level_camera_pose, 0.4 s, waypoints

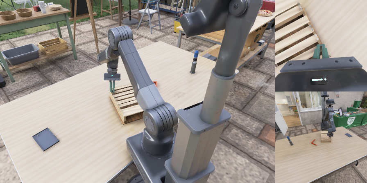R -179 785 1038, -3 89 -46, -100 -3 0, 6. Base. Camera 1645, 0 61 79, 100 0 0
R455696509497589454400497500006 B500500500

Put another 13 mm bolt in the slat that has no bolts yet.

R455696509497589454400497500000
